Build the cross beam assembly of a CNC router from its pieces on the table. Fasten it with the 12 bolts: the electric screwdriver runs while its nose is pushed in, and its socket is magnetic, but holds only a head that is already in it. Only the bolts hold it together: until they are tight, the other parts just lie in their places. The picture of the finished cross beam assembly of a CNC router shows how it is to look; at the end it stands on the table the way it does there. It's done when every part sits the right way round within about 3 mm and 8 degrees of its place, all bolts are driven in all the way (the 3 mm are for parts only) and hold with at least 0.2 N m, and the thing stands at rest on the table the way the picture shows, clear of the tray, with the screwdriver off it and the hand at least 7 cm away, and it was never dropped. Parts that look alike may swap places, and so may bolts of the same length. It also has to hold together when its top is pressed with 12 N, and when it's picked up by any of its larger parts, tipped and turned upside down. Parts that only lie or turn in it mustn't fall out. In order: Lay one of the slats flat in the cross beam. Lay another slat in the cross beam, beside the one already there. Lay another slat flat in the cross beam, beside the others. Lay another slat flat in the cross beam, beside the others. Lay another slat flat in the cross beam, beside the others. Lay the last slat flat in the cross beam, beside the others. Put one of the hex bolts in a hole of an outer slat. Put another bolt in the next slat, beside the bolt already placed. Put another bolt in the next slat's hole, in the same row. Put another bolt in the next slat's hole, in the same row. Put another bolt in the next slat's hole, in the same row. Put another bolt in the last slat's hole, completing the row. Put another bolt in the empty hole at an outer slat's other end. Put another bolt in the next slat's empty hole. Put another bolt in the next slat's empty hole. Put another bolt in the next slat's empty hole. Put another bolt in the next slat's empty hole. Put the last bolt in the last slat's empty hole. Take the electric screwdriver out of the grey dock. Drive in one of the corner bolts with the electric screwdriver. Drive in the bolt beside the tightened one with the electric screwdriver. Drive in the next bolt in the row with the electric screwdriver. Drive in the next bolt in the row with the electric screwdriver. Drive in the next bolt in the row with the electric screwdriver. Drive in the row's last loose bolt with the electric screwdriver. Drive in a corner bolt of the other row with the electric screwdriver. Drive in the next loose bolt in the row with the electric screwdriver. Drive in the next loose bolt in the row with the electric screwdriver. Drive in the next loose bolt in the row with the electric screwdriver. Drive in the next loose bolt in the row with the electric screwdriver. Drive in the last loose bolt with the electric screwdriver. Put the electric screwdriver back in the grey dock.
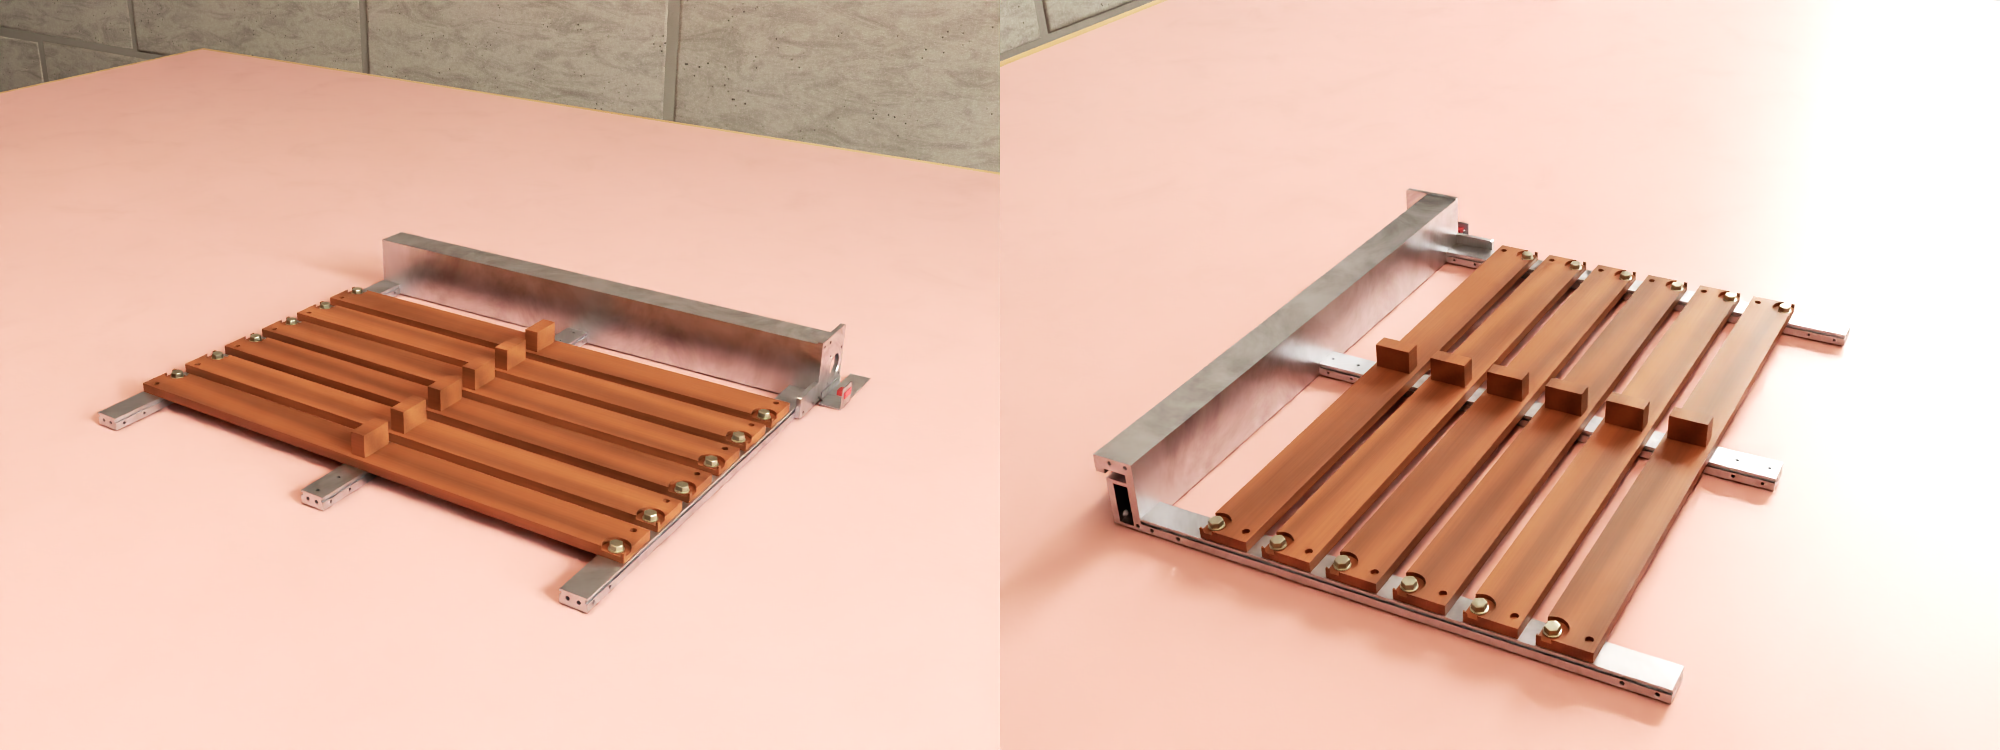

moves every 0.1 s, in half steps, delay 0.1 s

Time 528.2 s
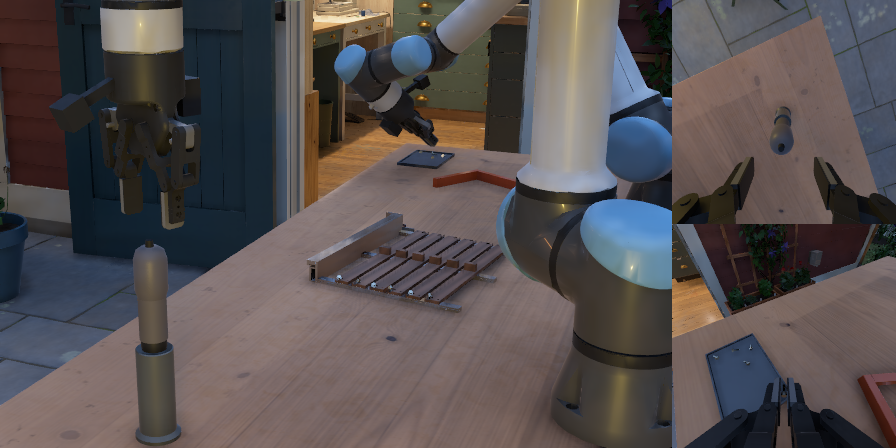C517 R557612772562566542556501417006 L456568476500600500429500570062

R511498393483492521500
R512498395482492522500
R511500396481490525500
R509502392479490525500
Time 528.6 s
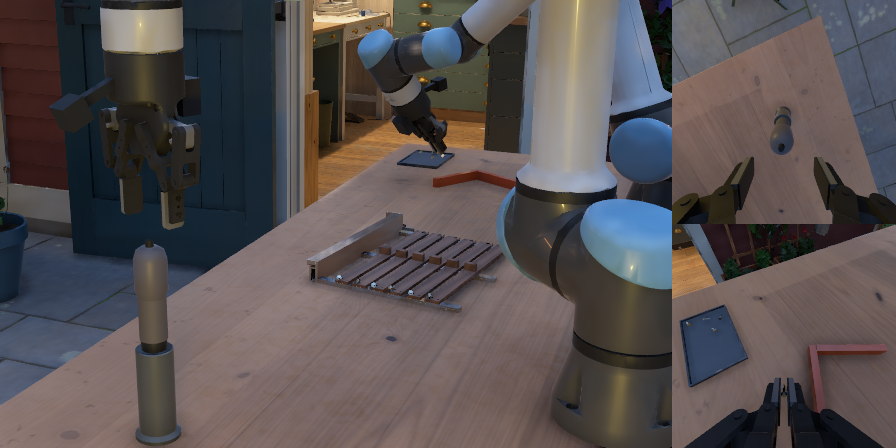C517 R560611746547580537562500422006 L456568476500600500429500570062

R507500388476488524500
R508500390476488524500
R508502390474488525500
R507502393474490525500
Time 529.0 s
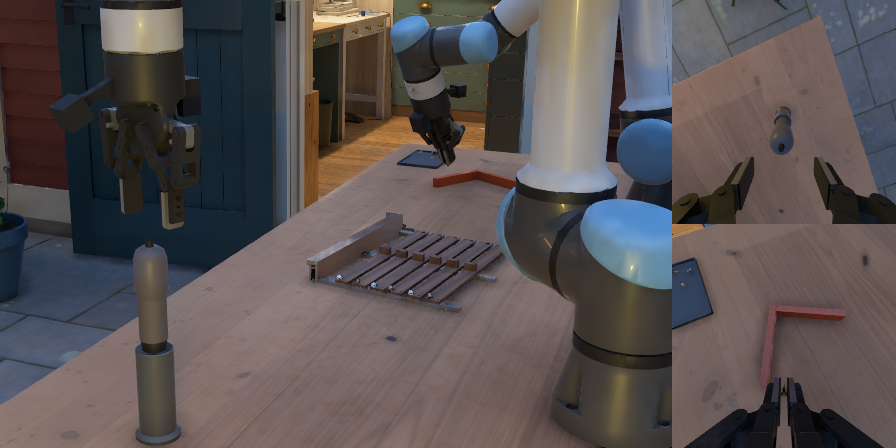C517 R561612722527592527569501428006 L456568476500600500429500570062

R506502391473490524500
R505502389473488524500
R506498391472488524500
R509496392471488523500
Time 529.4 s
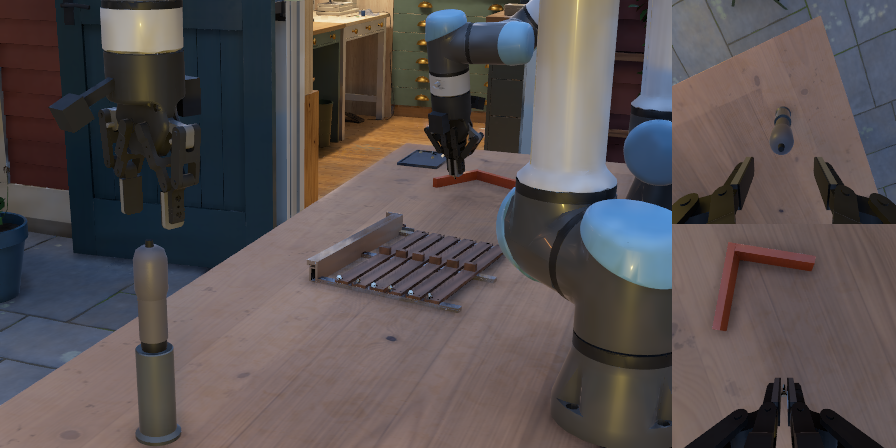C517 R563612698509599511575501434006 L456568476500600500429500570062

R510496394472488520500
R510498394474488519500
R509498392474490519500
R510498389473490517500
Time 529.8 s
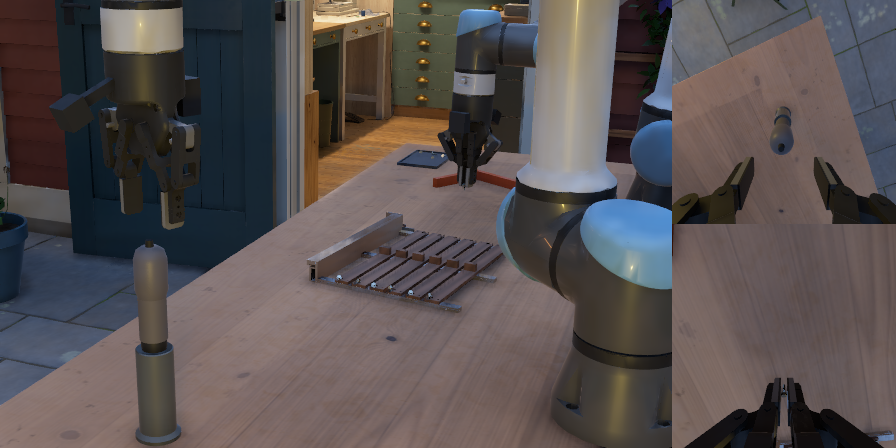C517 R565611678496600495580501440006 L456568476500600500429500570062

R513498388475490516500
R513500392476490514500
R511502397479492512500
R508506404481494511500
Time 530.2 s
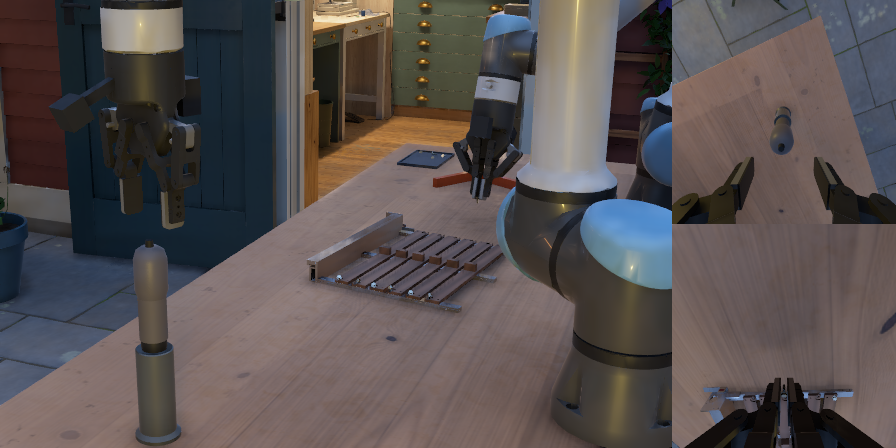C517 R567611654485596478584501446006 L456568476500600500429500570062

R506510415484494508500
R505518431487496506500
R502526453493498503500
R501528473
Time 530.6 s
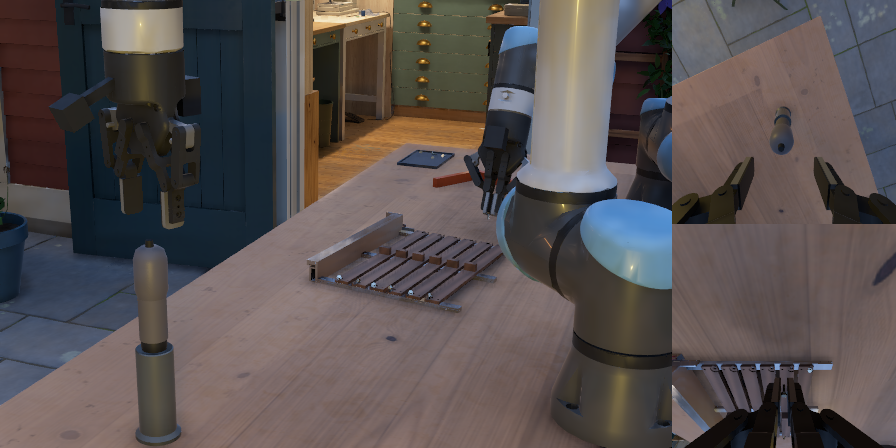C517 R569613636481592467586500450006 L456568476500600500429500570062

R500522491
R499514498
R500506500498500501500
hold
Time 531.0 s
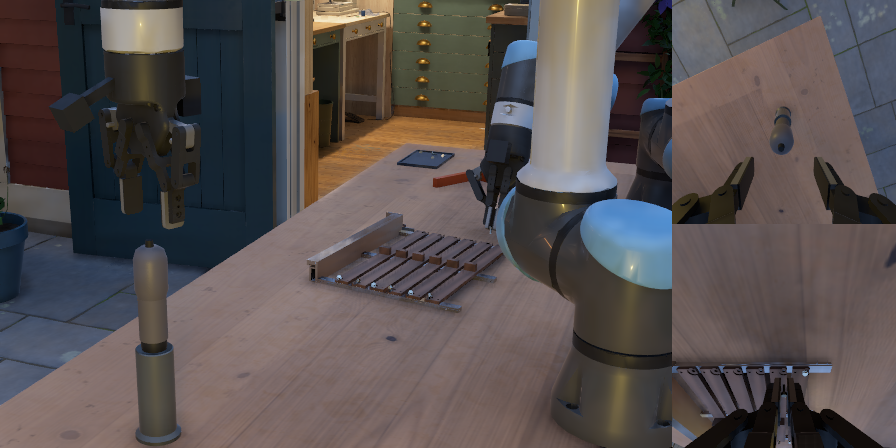C517 R570618632480592466587500450006 L456568476500600500429500570062

hold
hold
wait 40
R500504500
R500508500
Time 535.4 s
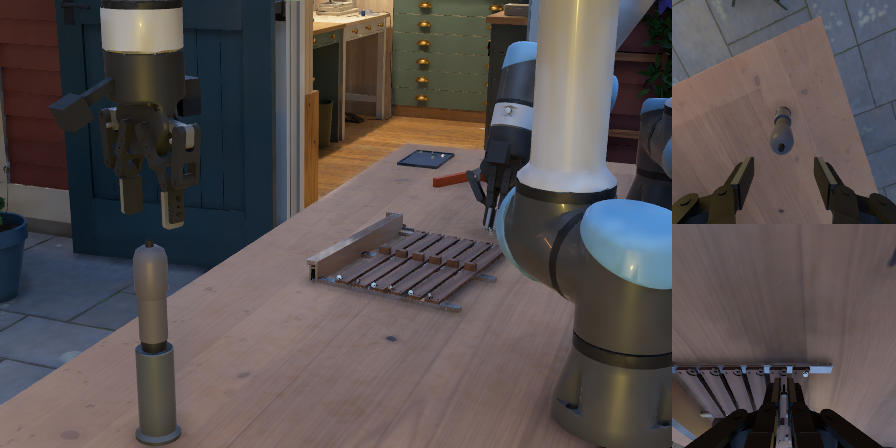C517 R570618632480592465587500450006 L456568476500600500429500570062

R500510500
R500510500
R500512500
R500510500
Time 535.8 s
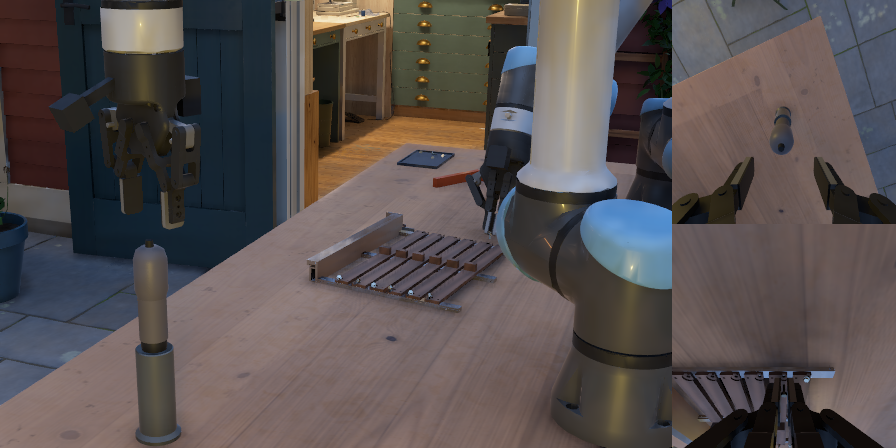C517 R570620632480592465587500450006 L456568476500600500429500570062

R500508500
R501508502
hold
R500502500
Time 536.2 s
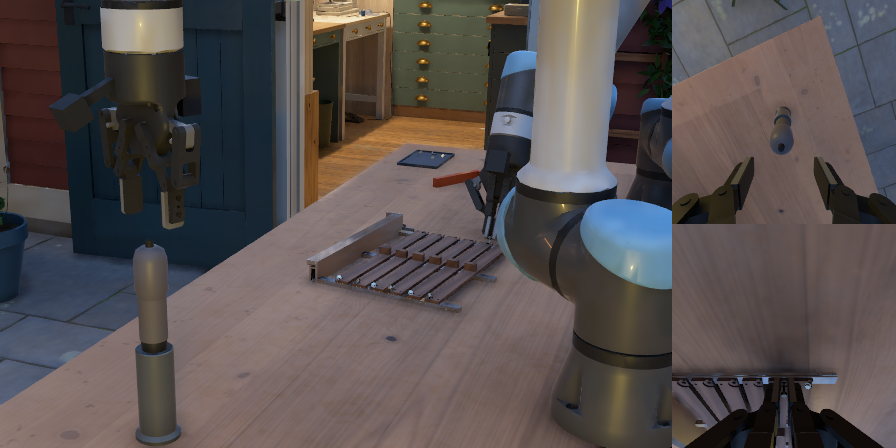C517 R570622633480592465587500450006 L456568476500600500429500570062

R500502500
R500504500
hold
R500504500
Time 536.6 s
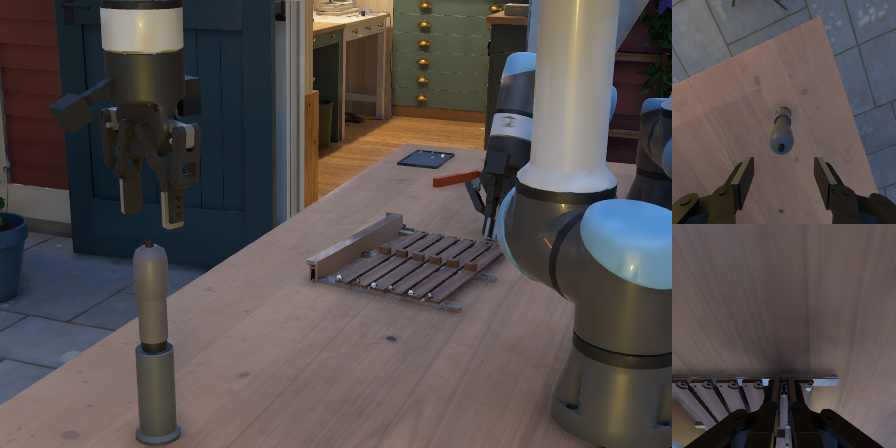C517 R570622633480592465587500450006 L456568476500600500429500570062

R500504500
R500504500
R500504500
R500504500
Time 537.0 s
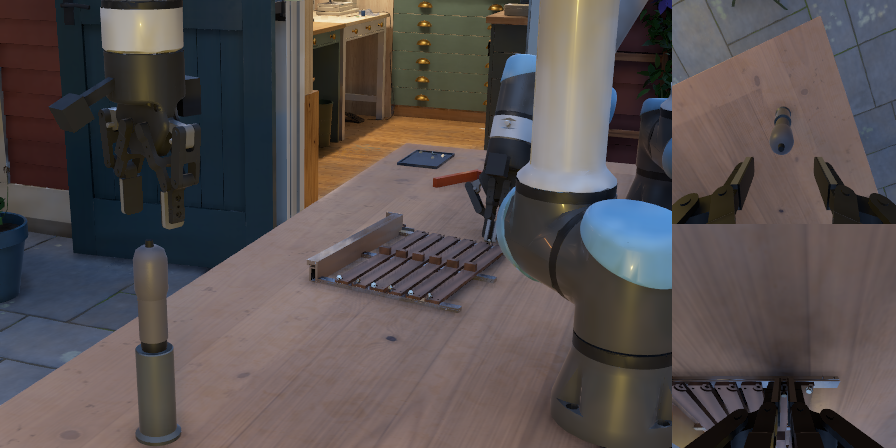C517 R570623633480592465587500450006 L456568476500600500429500570062

hold
R500500500
hold
hold
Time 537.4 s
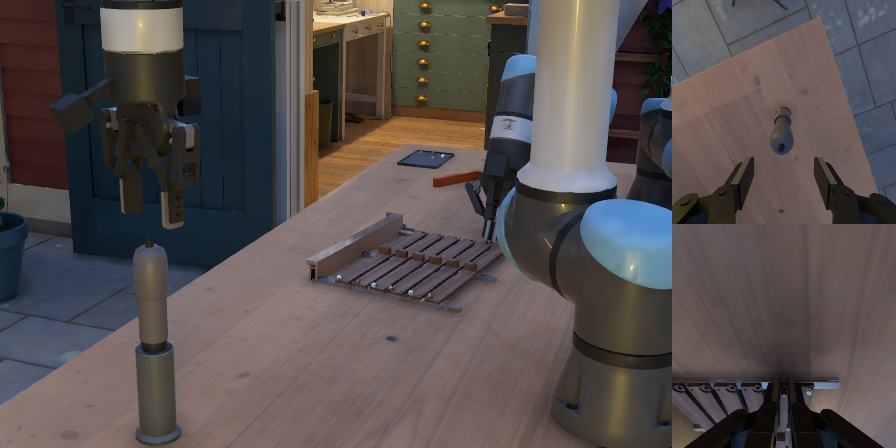C517 R570623633480592465587500450006 L456568476500600500429500570062

hold
hold
hold
hold
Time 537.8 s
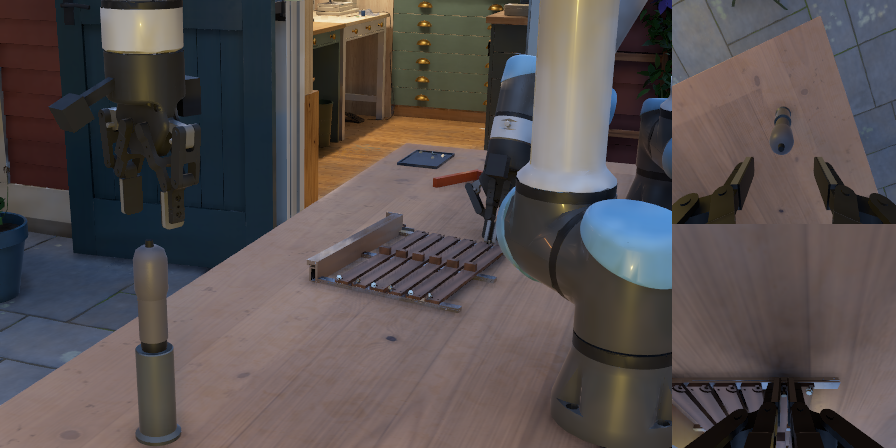C517 R570623633480592465587500450006 L456568476500600500429500570062

hold
hold
hold
hold
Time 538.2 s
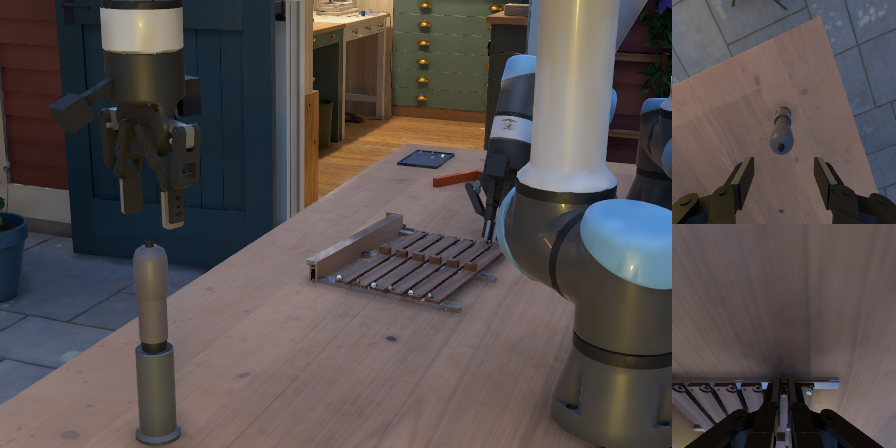C517 R570623633480592465587500450006 L456568476500600500429500570062

hold
hold
hold
hold
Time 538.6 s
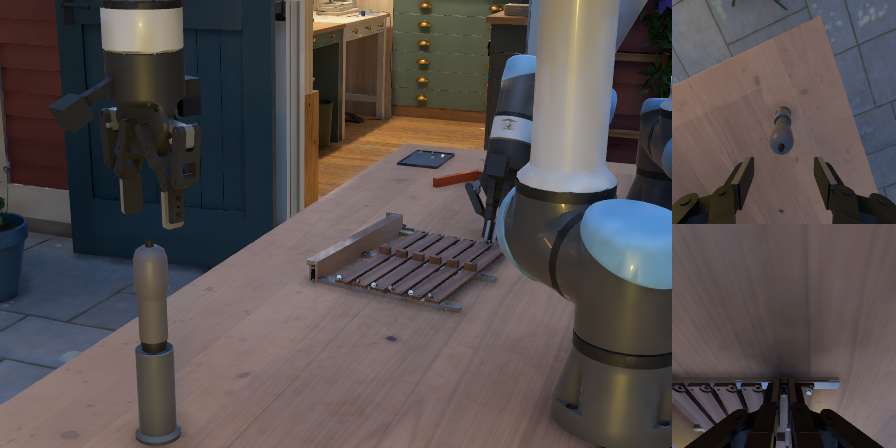C517 R570623633480592465587500450006 L456568476500600500429500570062

hold
hold
hold
hold
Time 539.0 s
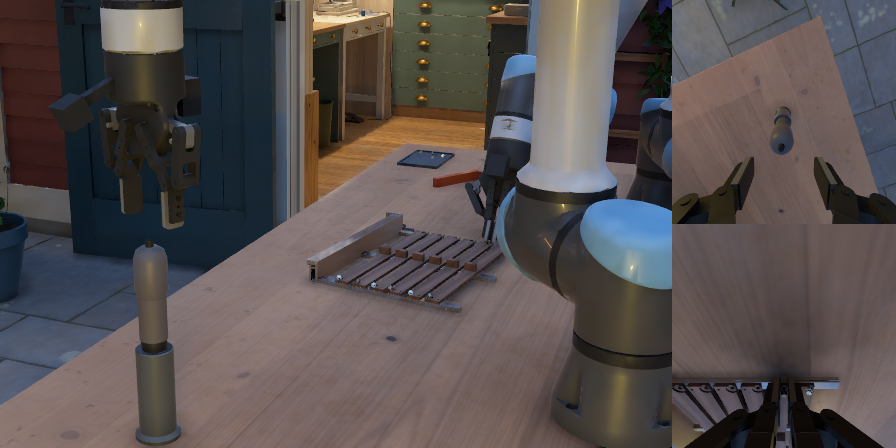C517 R570623633480592465587500450006 L456568476500600500429500570062

hold
hold
hold
hold
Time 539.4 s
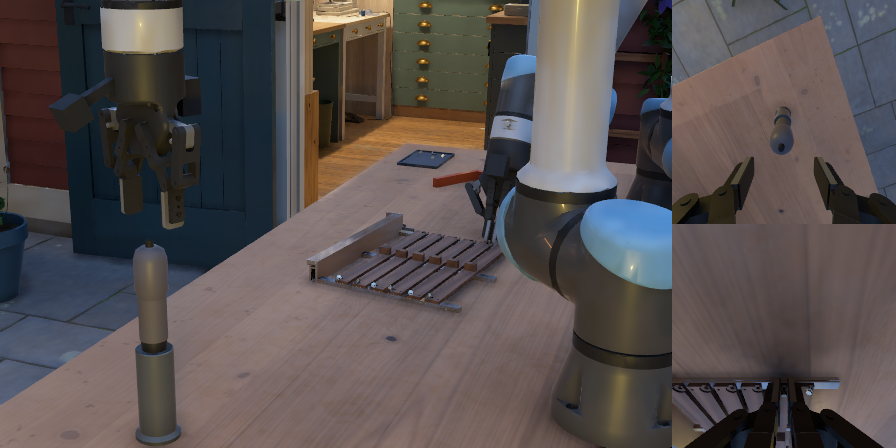C517 R570623633480592465587500450006 L456568476500600500429500570062

hold
hold
hold
hold
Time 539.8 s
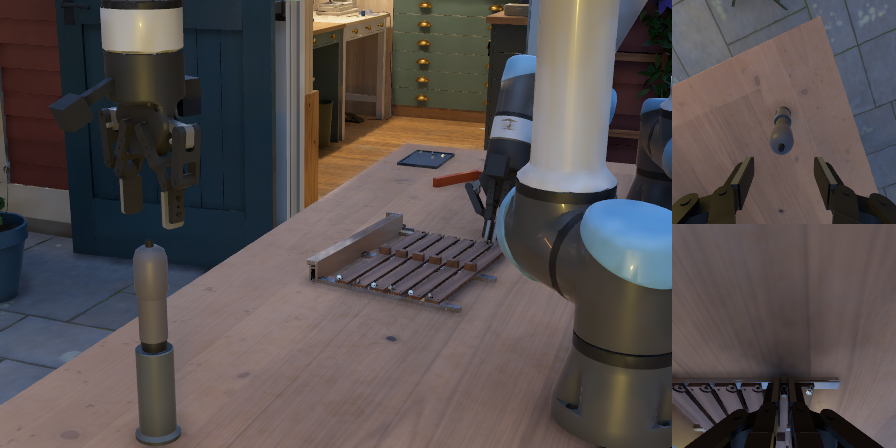C517 R570623633480592465587500450006 L456568476500600500429500570062

hold
hold
hold
hold
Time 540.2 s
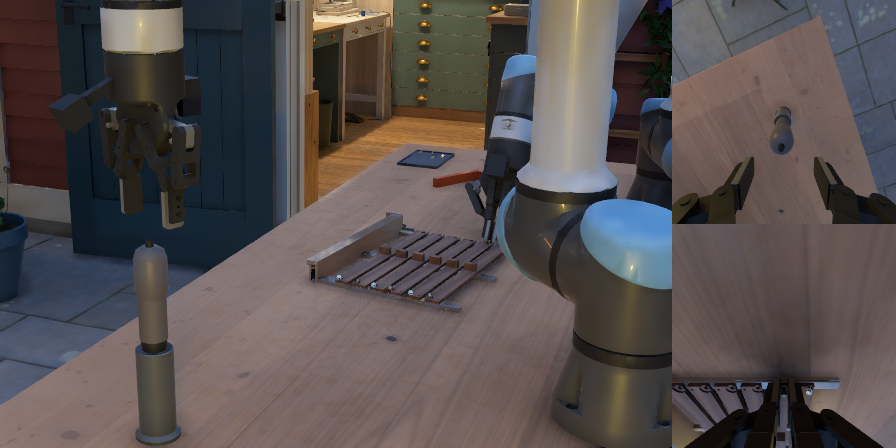C517 R570623633480592465587500450006 L456568476500600500429500570062

hold
hold
hold
hold
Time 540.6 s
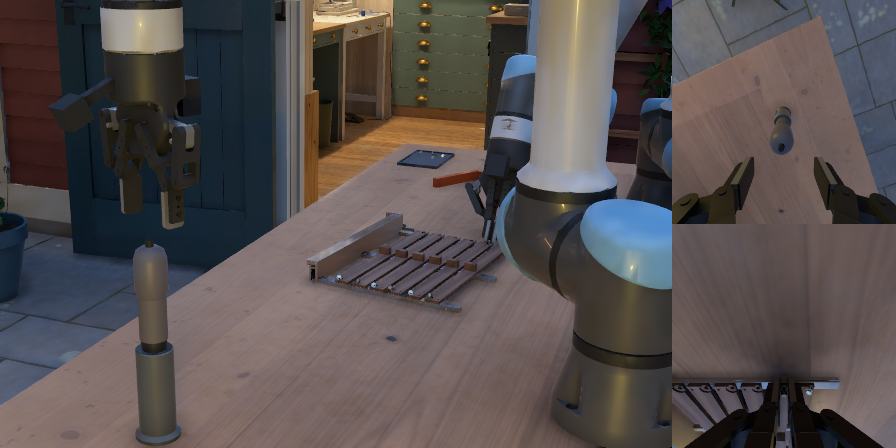C517 R570623633480592465587500450006 L456568476500600500429500570062

hold
hold
hold
hold
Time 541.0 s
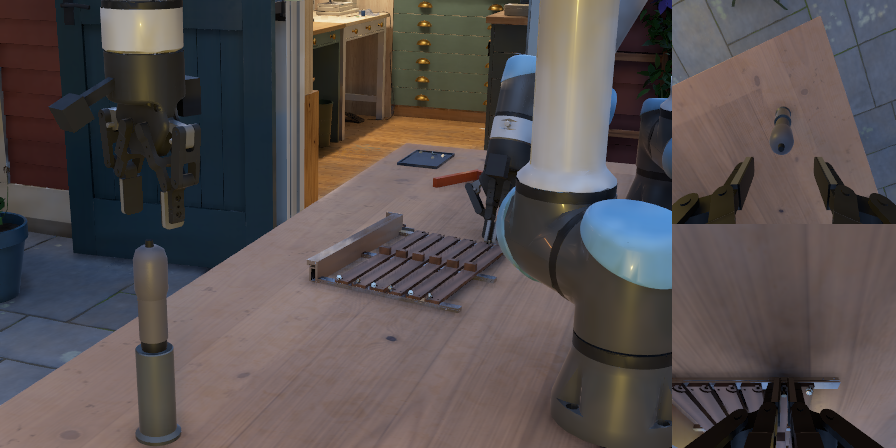C517 R570623633480592465587500450006 L456568476500600500429500570062

hold
hold
hold
hold
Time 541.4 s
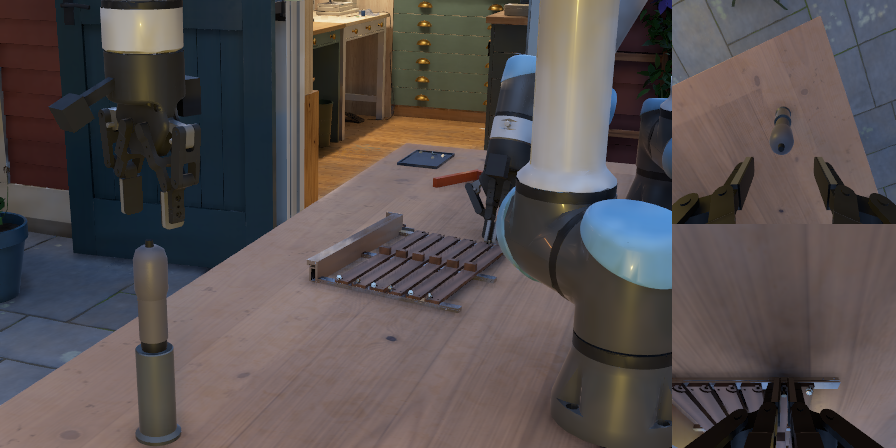C517 R570623633480592465587500450006 L456568476500600500429500570062

hold
hold
hold
hold
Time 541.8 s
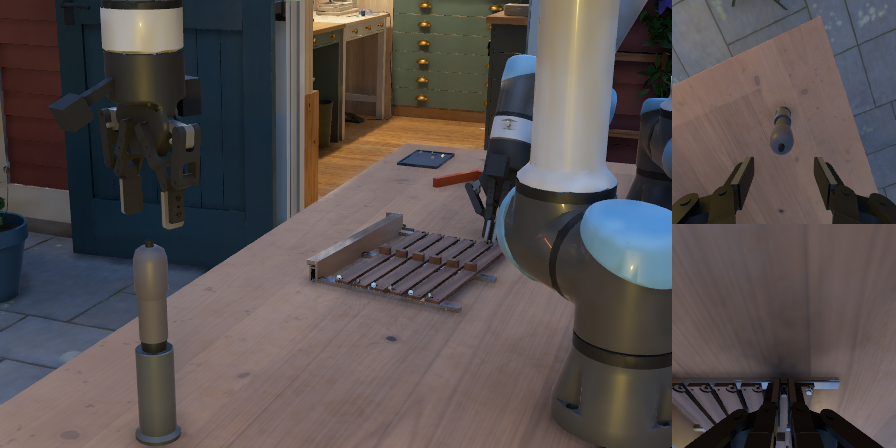C517 R570623633480592465587500450006 L456568476500600500429500570062

hold
hold
hold
hold
